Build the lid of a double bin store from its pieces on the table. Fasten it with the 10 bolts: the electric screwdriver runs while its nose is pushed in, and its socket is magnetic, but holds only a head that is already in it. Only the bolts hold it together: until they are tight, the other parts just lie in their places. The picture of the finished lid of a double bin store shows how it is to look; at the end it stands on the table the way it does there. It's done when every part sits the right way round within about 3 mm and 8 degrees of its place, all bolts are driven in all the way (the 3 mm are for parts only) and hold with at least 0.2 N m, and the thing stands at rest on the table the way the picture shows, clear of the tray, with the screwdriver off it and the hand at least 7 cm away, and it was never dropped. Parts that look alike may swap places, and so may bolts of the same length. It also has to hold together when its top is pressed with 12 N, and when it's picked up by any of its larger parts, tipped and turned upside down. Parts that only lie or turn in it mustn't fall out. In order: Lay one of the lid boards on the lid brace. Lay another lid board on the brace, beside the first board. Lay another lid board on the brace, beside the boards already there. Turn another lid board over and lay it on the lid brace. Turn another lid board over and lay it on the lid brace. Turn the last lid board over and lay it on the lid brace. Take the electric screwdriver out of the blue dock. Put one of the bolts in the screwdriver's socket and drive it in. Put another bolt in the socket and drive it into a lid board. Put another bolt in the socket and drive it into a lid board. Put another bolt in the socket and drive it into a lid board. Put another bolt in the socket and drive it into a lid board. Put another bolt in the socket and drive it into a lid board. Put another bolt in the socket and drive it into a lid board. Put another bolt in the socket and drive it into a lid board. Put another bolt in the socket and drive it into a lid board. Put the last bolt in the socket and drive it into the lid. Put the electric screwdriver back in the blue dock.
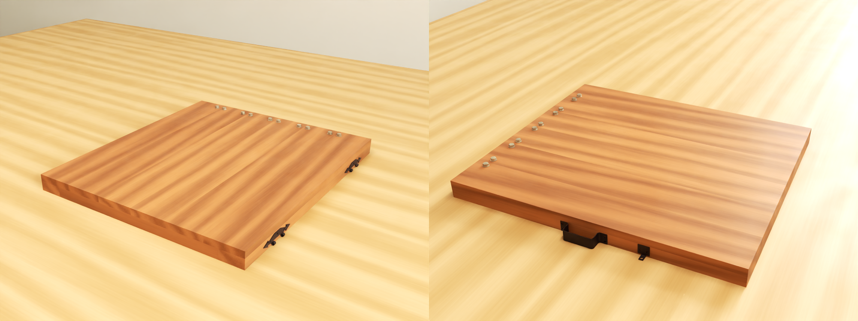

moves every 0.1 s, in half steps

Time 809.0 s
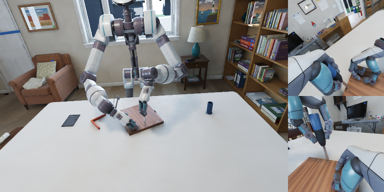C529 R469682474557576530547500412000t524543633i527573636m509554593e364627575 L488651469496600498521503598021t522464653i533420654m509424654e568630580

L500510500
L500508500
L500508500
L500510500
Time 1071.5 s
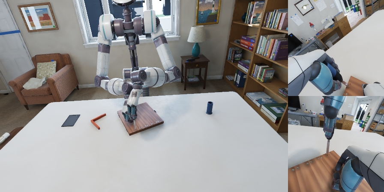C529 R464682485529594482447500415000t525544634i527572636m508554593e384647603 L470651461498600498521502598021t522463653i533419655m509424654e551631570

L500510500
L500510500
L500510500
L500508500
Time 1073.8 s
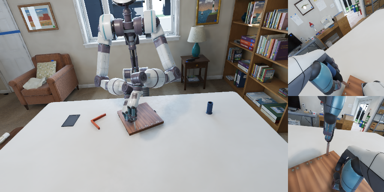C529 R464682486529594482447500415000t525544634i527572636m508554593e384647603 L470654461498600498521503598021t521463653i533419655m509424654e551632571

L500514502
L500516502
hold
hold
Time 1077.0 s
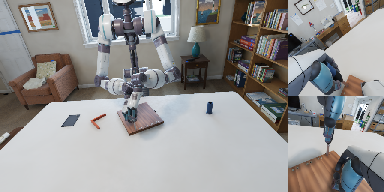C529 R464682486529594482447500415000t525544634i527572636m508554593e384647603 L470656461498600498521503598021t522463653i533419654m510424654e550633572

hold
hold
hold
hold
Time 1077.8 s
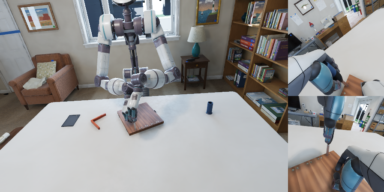C529 R464682486529594482447500415000t525544634i527572636m508554593e384647603 L470656461498600498521503598021t522463653i533419654m510424654e550633572

hold
hold
L500512500t499468488m499505497
Lt491468488m500501499
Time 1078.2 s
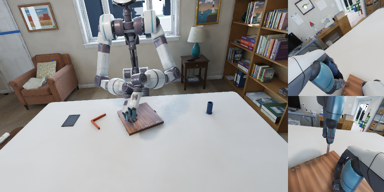C529 R464682486529594482447500415000t525544634i527572636m508554593e384647603 L471657461498600498520503598019t531463653i532418655m509429652e550633572

Lt489469489m500499500
Lm500505498
Lt501470489m500508497
Lt505470489m500510496
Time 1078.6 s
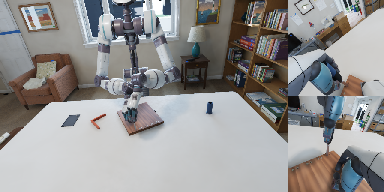C529 R464682486529594482447500415000t525544634i527572636m508554593e384647603 L470657461498600498521503598020t519462653i534420654m509423654e550633572

hold
hold
R500504498 Lt506469489m500509497
R500508498 L502508502
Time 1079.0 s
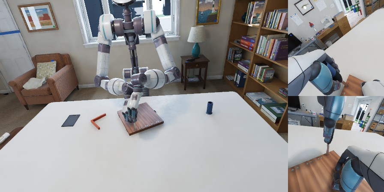C529 R464682486529594482447500415000t525544634i527572636m508554593e384647603 L470657461498600498521503598020t519462653i534420654m509423653e550633572

R500510500
R500510500 L500506500t506469489
R500508500 L500502500t507469489
R500506500 L500498502
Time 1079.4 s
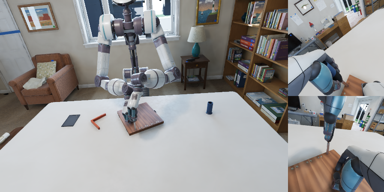C529 R464684486529594482447500415000t525544633i527572636m508554593e384647603 L470656461498600498521503598021t520462653i534419654m510424653e550633572

L500494502
L500490500
Rt499499500i500501499 L500480498
L500474500
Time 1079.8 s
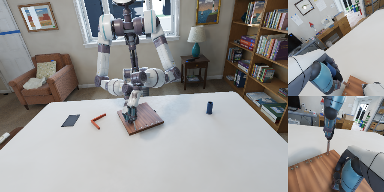C529 R464684485529594482447500415000t524544633i527573635m508554593e384647604 L470653461498600498521503598017t520461653i533421654m510426653e550632571

R500498500 L500478502t507470489i497523492m498511495
R500494500 L500484502
R500488500 L500490500
R500488502
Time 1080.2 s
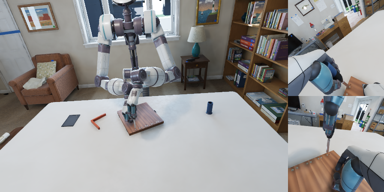C529 R464682485529594482447500415000t524543633i527573635m508554593e384647603 L470650462498600498521502598016t522461653i534421655m508428652e551631570

R500492502 Lm500508496
hold
Li496524491
Lt505469489
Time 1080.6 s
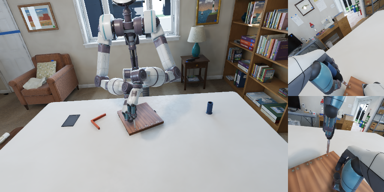C529 R464681485529594482447500415000t524543633i527573635m508554593e384647603 L470650462498600498521502598016t522461653i533421654m508429652e550631570

hold
hold
Lt504470489
Li498524491
Lm500507496
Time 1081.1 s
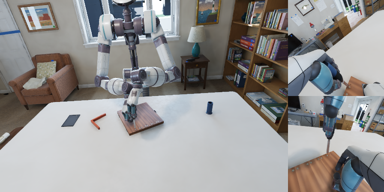C529 R464681485529594482447500415000t524543633i527573635m508554593e384647603 L470650462498600498521502598016t522461653i533421654m508429652e550631570

hold
hold
Lt505471490
hold
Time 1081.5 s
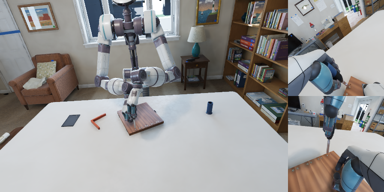C529 R464681486529594482447500415000t524543633i527573635m508554593e384647603 L470650462498600498521502598016t521461653i534421654m508428652e550631570

Lm500507497
Li496523492
Lt505471490
Lt505472490i496522492
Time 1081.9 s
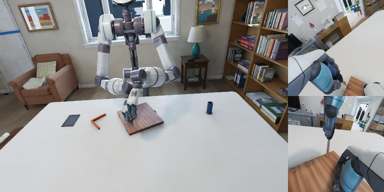C529 R464681486529594482447500415000t524543633i527573635m508554593e384647603 L470650462498600498521502598016t521461653i534421655m509428653e550631570

hold
Lt505473491
Lt505474491
Li497522492m500506497
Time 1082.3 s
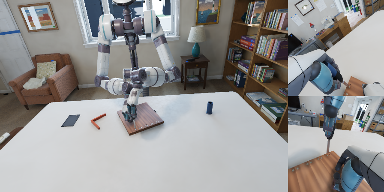C529 R464681486529594482447500415000t524543633i527573635m508554593e384647603 L470650462498600498521502598016t521461653i534421655m509428653e550631570

Li497521492
hold
hold
hold
Li496521492
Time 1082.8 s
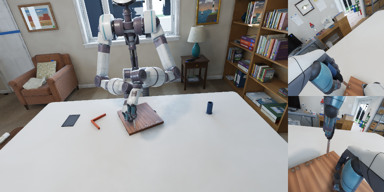C529 R464682486529594482447500415000t524543633i527573635m508554593e384647603 L470650462498600498521502598016t521461653i534421655m509428653e550631570

hold
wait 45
Lt505473491
Lt506470489i496523491m500507496
L500502502498500500500m499508496
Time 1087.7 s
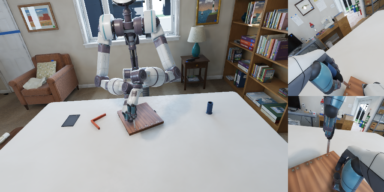C529 R464682486529594482447500415000t524543633i527573635m508554593e384647603 L470650462498600498521502598016t521461653i534421655m509428653e550631570

L500504502
L502508502498500500500
L502504502t505469488
L500502502498500500500
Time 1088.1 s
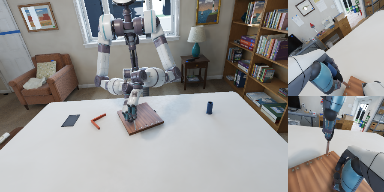C529 R464682486529594482447500415000t524543633i527573635m508554593e384647603 L471652462498600497521504598016t521461653i533421655m508429652e551632571

hold
hold
Lt505470489
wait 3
Lt504470489
hold
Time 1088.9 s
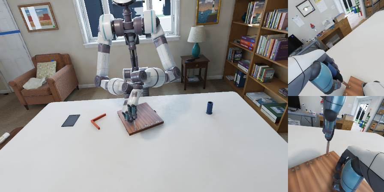C529 R464682486529594482447500415000t524543633i527573635m508554593e384647603 L471652462498600496521504598016t521461653i533421655m508428652e551632572

hold
hold
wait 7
Lm501507497
Lt504470489
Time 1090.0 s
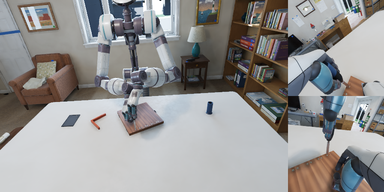C529 R464682486529594482447500415000t524543633i527573635m508554593e384647603 L471652462498600496521504598016t521461653i533421655m508428653e551632572

hold
Li497524491
hold
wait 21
Lt503470489
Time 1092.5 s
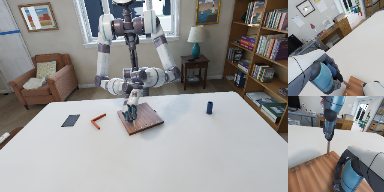C529 R464682486529594482447500415000t524543633i527573635m508554593e384647603 L471652462498600496521504598016t521461653i533421655m509428653e551632572

L502502500
L503504497
L503504497
L502502500
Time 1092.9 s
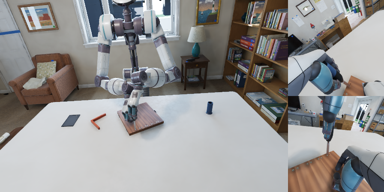C529 R464682486529594482447500415000t524543633i527573635m508554593e384647603 L471653461498600496521504598016t521461653i533421655m509428653e551632572

L500504500t504470489
L498506500
L498508502
L500508502
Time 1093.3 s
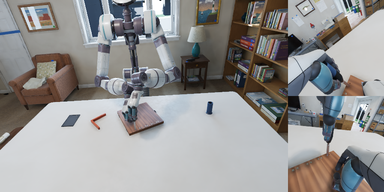C529 R464682486529594482447500415000t524543633i527573635m508554593e384647603 L471655462498600496521504598016t521461653i533421655m509428653e551633573

L500506500
L500498500
hold
hold
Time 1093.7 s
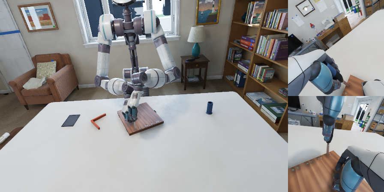C529 R464682486529594482447500415000t524543633i527573635m508554593e384647603 L471655462498600496521504598016t521461653i533421655m509428653e551633573

hold
hold
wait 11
L500494500
L502490500
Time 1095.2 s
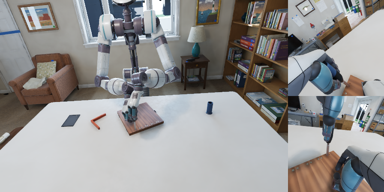C529 R464682486529594482447500415000t524543633i527573635m508554593e384647603 L471654462498600496521504598016t521461653i533421655m509428653e551633573

hold
L500500500
L500506500
L500506500
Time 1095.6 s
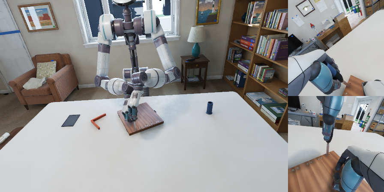C529 R464682486529594482447500415000t524543633i527573635m508554593e384647603 L471654461498600496521504598016t521461653i533421655m509428653e551633573

L500506500
L500506500
hold
L500498500
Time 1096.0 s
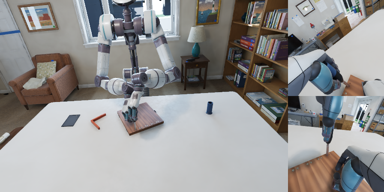C529 R464681486529594482447500415000t524543633i527573635m508554593e384647603 L471655461498600496521504598016t521461653i533421655m509428653e551633573

hold
L500498500
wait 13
L500500500
hold
hold
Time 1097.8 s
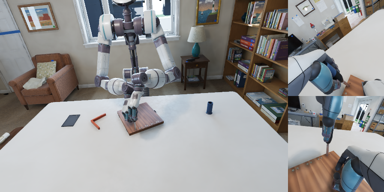C529 R464682486529594482447500415000t524543633i527573635m508554593e384647603 L471655461498600496521504598016t521461653i533421655m509428653e551633573

hold
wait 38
L500500500500500498500
L498500502499500496500
L497502503t502485496i498513496m500504498
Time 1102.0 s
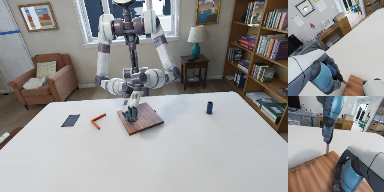C529 R464682486529594482447500415000t524543633i527573635m508554593e384647603 L471655462500600496521504598016t521461653i533421655m509428653e551633573

L496502501498500498500t500499500i500501500m500501500
Lt500501500i500499500m500499500
L498502500500500498500
Li500499500m500498500
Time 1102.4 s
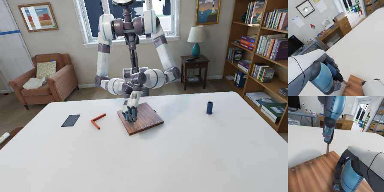C529 R464682486529594482447500415000t524543633i527573635m508554593e384647603 L471655462501600495521505598020t521463653i533418655m509427653e551633573

L500502500t500500499m500498500
Lt500505499i499496499m500494500
Lt500506500i500495499m500489501
Lm500491501
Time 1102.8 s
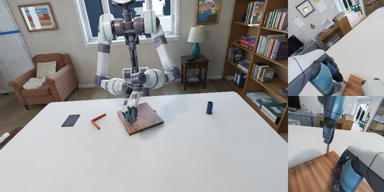C529 R464682486529594482447500415000t524543633i527573635m508554593e384647603 L471656462501600495521505598031t521468653i533414654m509418654e551633573

Lt501501500i501499500m500496501
L498500498502500502500t501500500
L496502499506500501500i500502500
L493502497508500500500i500503500
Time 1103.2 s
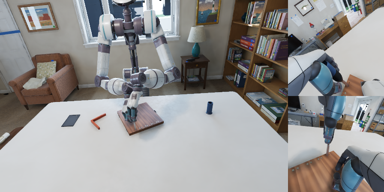C529 R464681486529594482447500415000t524543633i527573635m508554593e384647603 L470656462500600498521502598033t521468653i534415654m509416654e550633572

L493502497506500501500
L496502499504500501500
hold
hold
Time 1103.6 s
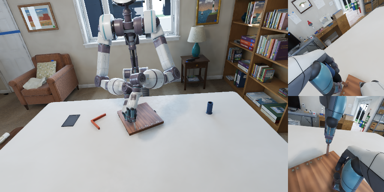C529 R464682486529594482447500415000t524543633i527573635m508554593e384647603 L469656462500600500521500598032t521468653i534417654m509416654e548632570

Lm500501500
Lt500496500i500504500m500505500
Lt500493500i500507500m500508500
Lt500490500i500509500m500505500
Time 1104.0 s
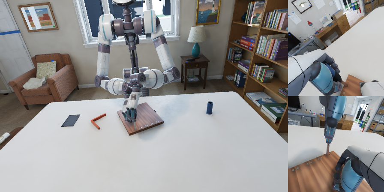C529 R464681486529594482447500415000t524543633i527573635m508554593e384647603 L469656461500600500521500598025t521466653i534420655m509421655e548632570

Lt500496499i499501500m500501499
Lt502483495i498505498m499507497
Lt503472490i498512495m499513494
Lt504469488i498516494m499515493
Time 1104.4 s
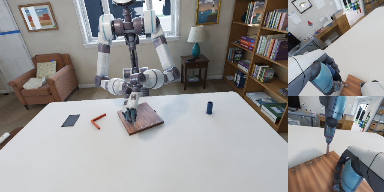C529 R464682486529594482447500415000t524543633i527573635m508554593e384647603 L469656461500600500521500598022t522463653i534420654m509421654e548632570

Lt503469489i498517495m499517493
hold
hold
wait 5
Lm500515493
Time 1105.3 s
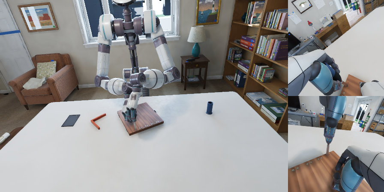C529 R464682486529594482447500415000t524543633i527573635m508554593e384647603 L469656462500600500521500598022t522463653i534421654m508422654e549632570

hold
R500502500
R500506500
R500508500 L500498500
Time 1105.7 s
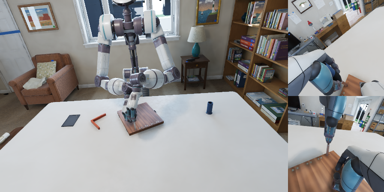C529 R464682486529594482447500415000t524543633i527573635m508554593e385647603 L469656461500600500521500598022t522463653i534421654m509422654e548632570

R500510500 L500496500
R500508500 L500492498
L502488498
L500482500
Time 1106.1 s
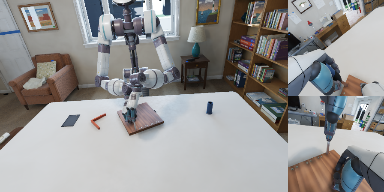C529 R464684485529594482447500415000t524543633i527573635m508554593e385647604 L469655461500600500521500598022t522463653i534421655m509422654e548632570

L500480502
R500502502 L498480502
L500476500i497516494
R500496500 L500478500
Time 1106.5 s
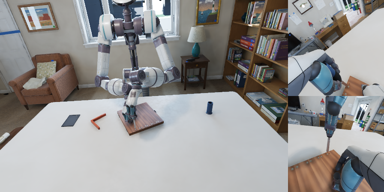C529 R464684486529594482447500415000t524543633i527573635m508554593e385647604 L469651461500600500521500598022t522463653i534421654m509422654e548631569

R500492500 L500482500m499515494
R500488500 L498488502
R500484500
R500488500 L500498500
